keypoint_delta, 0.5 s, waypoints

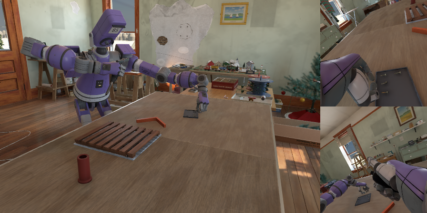R -186 180 1198, 53 44 72, 84 -24 -48, 0, tips 67 95 79, 21 34 77, 5 30 65, -11 29 63. L 257 453 1365, -19 98 -1, -18 -3 98, 0, tips 17 -36 106, 18 -58 108, 7 -43 74, -10 -41 66. Base. Camera 1237, 1 29 96, 100 -2 0

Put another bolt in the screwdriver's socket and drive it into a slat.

R500499500500501500500501500t497501500i500500496m500502497r500501499 L483519496t500500500i500501500m500500499r500501500 B500500500
